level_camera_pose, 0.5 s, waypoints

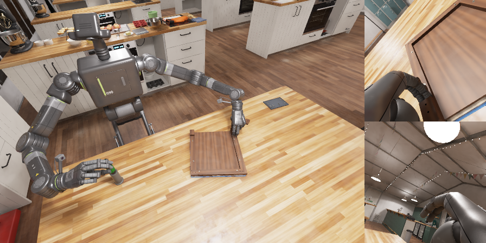R -316 555 349, 87 41 28, 45 -88 -14, 48, tips 15 15 124, 24 78 125, 6 79 125, -10 40 65, -22 39 59. L 260 808 743, 0 100 1, 1 -1 100, 38, tips 15 -19 124, 24 -72 125, 7 -72 125, -10 -43 56, -22 -42 51. Base. Camera 850, -5 69 72, 100 7 0
R421639337587541528545412486048t500500500i500500500m500500500r500500500l500500500 L565702436500600501501499600038t500500500i500500500m500500500r500500500l500500500 B500500500

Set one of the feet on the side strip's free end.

R421639337587540528545412485049t500501500i499500500l500500499 L565702436500600501501499600045t500504500i500496500m500496500l501501501
